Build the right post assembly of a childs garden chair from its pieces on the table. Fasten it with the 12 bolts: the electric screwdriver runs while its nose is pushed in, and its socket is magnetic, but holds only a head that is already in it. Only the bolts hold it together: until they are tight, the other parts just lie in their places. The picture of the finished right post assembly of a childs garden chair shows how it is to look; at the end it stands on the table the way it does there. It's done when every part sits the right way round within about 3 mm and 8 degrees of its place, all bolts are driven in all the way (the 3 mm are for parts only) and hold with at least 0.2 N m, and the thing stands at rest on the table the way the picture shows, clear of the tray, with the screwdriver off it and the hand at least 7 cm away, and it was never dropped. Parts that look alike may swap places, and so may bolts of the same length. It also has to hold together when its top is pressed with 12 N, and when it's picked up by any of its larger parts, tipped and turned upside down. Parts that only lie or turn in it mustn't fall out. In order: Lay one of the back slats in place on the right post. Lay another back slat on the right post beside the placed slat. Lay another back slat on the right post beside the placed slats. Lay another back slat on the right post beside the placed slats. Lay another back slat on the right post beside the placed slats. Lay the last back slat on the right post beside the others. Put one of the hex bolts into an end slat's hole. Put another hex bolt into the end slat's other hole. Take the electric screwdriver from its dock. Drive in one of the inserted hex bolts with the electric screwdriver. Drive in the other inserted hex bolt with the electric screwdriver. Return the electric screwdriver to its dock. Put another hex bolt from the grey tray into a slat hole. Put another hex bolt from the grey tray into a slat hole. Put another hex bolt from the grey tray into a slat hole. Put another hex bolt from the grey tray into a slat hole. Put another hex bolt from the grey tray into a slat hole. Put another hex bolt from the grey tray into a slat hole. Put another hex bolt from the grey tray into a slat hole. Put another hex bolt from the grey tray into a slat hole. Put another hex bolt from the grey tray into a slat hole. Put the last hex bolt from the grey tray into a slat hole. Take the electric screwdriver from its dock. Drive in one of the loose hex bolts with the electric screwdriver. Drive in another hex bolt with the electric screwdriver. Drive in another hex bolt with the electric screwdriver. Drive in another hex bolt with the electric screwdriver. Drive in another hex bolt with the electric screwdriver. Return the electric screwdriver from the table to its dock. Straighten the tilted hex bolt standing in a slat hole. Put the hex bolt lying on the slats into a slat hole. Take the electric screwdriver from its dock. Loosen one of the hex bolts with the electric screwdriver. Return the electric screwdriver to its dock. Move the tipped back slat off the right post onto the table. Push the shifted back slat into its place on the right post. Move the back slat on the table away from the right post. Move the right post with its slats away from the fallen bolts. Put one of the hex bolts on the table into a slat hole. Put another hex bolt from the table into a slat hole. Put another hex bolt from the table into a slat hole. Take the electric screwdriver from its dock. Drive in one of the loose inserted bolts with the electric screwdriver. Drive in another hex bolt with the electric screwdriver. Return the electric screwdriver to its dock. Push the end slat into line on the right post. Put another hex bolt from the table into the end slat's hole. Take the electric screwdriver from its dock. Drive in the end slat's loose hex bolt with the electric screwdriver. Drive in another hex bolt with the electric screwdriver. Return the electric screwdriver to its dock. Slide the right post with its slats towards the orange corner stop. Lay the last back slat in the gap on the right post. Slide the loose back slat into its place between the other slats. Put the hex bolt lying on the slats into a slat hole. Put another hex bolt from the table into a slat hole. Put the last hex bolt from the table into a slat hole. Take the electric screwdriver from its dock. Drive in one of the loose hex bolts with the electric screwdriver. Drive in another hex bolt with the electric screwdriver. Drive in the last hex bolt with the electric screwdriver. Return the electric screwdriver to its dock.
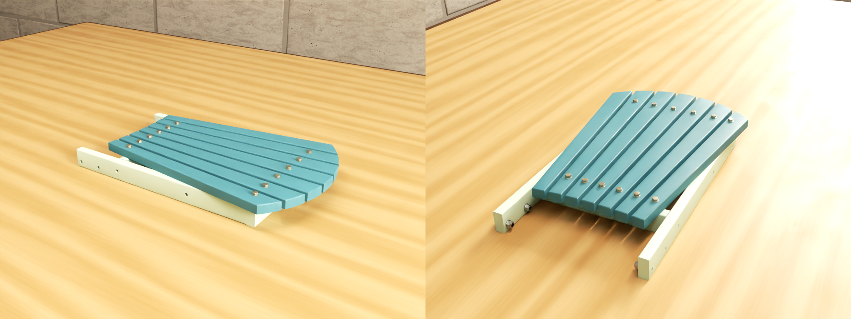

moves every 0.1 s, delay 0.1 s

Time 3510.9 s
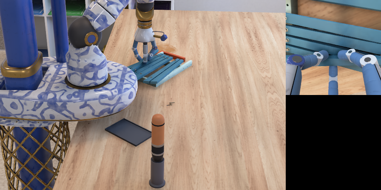C529 R502715718500600500416501446024t500481646i517509645m481511647e508597659

R500501500
hold
R500500500
hold
hold
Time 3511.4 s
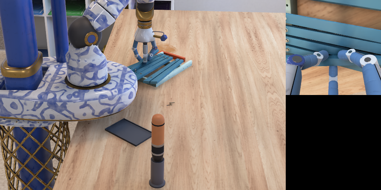C529 R502715718500600500416501446024t500481646i517509645m481511647e508597659

hold
hold
hold
hold
hold
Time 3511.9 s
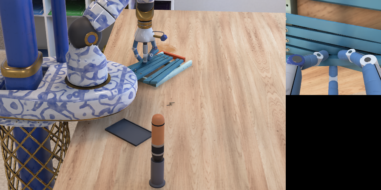C529 R502715718500600500416501446024t500481646i517509645m481511647e508597659

hold
hold
hold
hold
hold
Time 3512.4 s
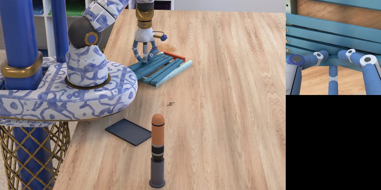C529 R502715718500600500416501446024t500481646i517509645m481511647e508597659

hold
hold
hold
hold
hold
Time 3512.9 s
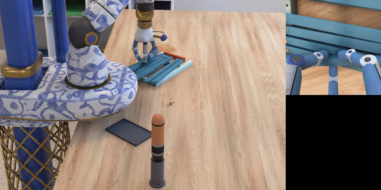C529 R502715718500600500416501446024t500481646i517509645m481511647e508597659

R499500499
R499499498
R498499496m505497498
R498499495
R497500494
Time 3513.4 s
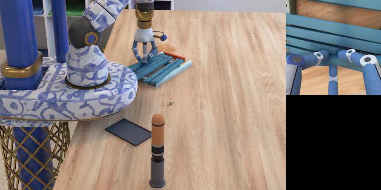C529 R502715718500600500416501446024t500481646i517509645m481510647e508596659

R497500495
R497500495
R497500494
R498499494
R498499494
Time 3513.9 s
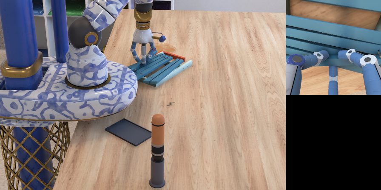C529 R500715714501600500416501446024t500481646i516509645m481511647e507594657

R497500495i498499499m506497497
R497500495499500500500
R497499495
R497499494i498501499
R497500494m505497498
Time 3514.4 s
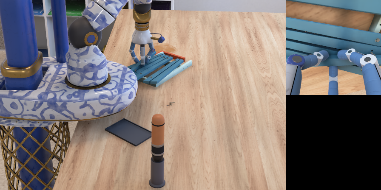C529 R499714712501600500416500446024t500481646i517508645m481511647e506593656

R497500495
R498500496
R498500496
R498500495
R497499495
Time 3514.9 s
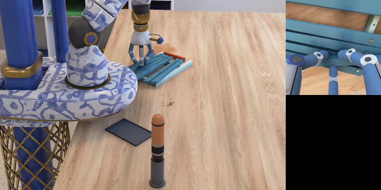C529 R498715709501600500416500446024t500481646i517509645m481511647e506592656

R497499495m505496498
R497500496
R498500496i497501500
R498500496
R498500496
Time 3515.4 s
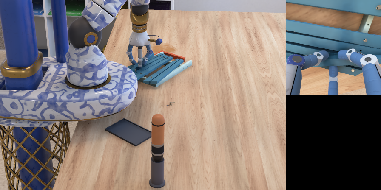C529 R497715707501600500416500446024t500481646i517509645m481511647e505590655

R499499497
hold
hold
hold
hold
